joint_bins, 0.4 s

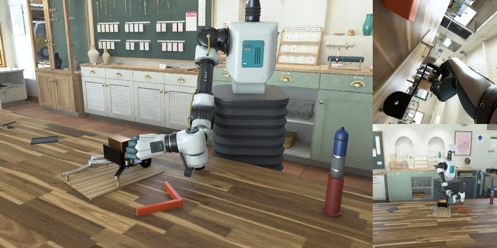R joints 27 3 62 -78 -88 14, 456 -435 93, -60 -77 -22, 78 -62 3, 0, tips 18 41 106, 19 52 107, 7 44 66, -10 41 59, -21 41 53. Torso joints 308. Base. Camera 1469 -175 474, -96 -7 -27, -7 100 0

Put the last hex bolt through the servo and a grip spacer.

132 128 122 127 128 130 0 129 130 127 129 127 128 128 128 127 128 128 127 128 128 127 128 128 128 128
